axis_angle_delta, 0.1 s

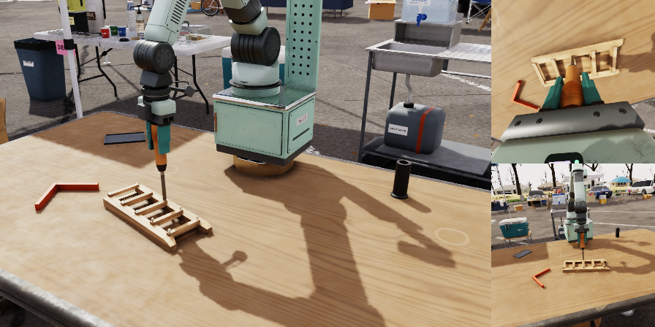R 414 -71 188, 3 0 -100, 27 96 1, 34. Camera 1232 675 616, -78 -47 -40, -52 86 0

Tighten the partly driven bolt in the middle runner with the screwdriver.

position: 0.0 0.0 -0.3; rotation: -0.14 -0.99 -0.06 0.2; gripper: 0.0
